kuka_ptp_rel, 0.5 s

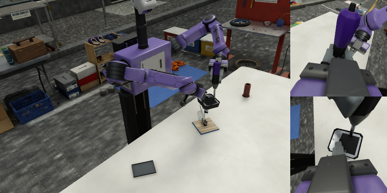R joints 125 29 52 106 -13 -36 -49, 470 41 976, 0 71 -70, 100 0 1, 0. L joints 141 58 44 121 -18 -19 -46, 514 77 1083, 42 -82 -39, -89 -45 -1, 34. Torso joints 689. Base. Camera 1079 -856 1700, -65 52 -55, 67 74 -9

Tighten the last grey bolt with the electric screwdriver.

R: PTP_REL {A1 0.02, A2 0.01, A3 -0.01, A4 0.05, A5 -0.03, A6 0.05, A7 0.00}
L: PTP_REL {A1 2.62, A2 0.03, A3 0.00, A4 -1.44, A5 1.45, A6 -3.29, A7 2.22}
L: GRIP(24.0)
